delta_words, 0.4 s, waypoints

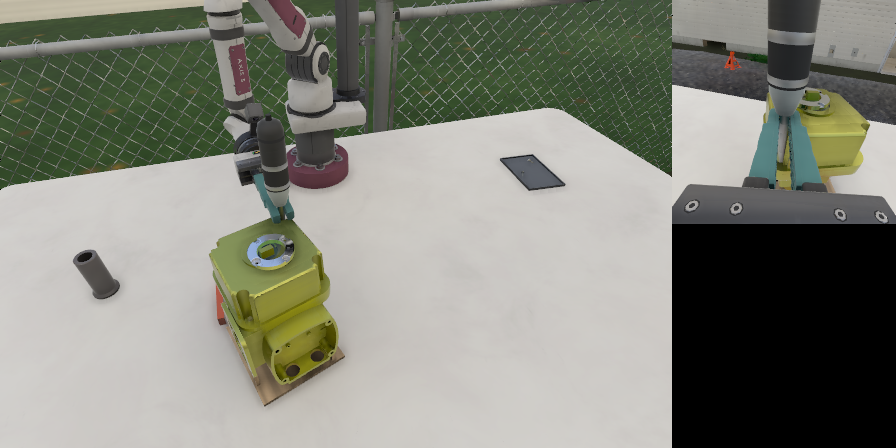R -95 355 441, 38 15 -91, -92 -1 -39, 10. Camera 561, -2 65 76, 100 4 0

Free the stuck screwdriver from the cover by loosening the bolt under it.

R near 1 ccw 8 tipright 1 close 10
